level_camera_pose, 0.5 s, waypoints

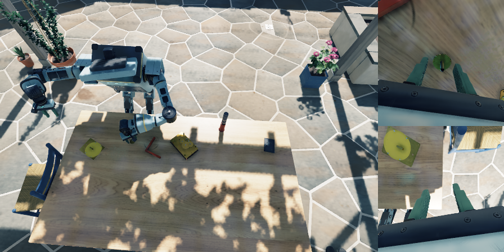R -918 1150 751, 0 99 -13, -99 -3 -17, 47. L -425 1377 676, 0 100 0, -88 -1 -47, 52. Base. Camera 2187, 0 86 50, 100 0 0
R271787438500599487401497483047 L394844419500600500412499453052 B500500500

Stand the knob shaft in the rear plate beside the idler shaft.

L393845419500600500400500506053
